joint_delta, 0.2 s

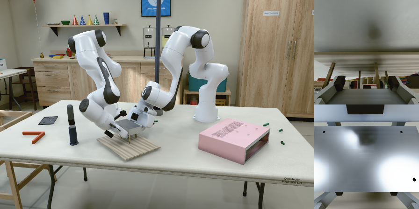R joints -4 38 24 115 26 58 -140, 516 -105 60, -52 45 -72, 66 75 -1, 80. L joints 22 32 17 122 -126 6 -62, 443 -42 61, 39 -34 -86, 66 75 0, 80. Camera 1748 316 617, -94 -17 -29, -17 99 -1

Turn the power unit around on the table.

R490484516534553454513500 L456513523479420466492500
